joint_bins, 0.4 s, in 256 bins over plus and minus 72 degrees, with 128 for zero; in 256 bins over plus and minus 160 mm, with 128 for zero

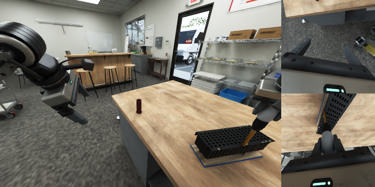R joints 133 58 -118 107 -92 86 -105, 479 -331 272, 36 -23 -90, 52 86 -1, 35. L joints 97 76 -58 134 -83 103 -1, 346 281 290, 42 0 -91, -78 -51 -36, 108. Torso joints 334. Base. Camera 128 23 478, 87 22 -45, 24 -97 0

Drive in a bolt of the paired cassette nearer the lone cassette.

128 128 128 128 128 128 128 57 128 128 128 128 128 128 128 250 128 128 128 128
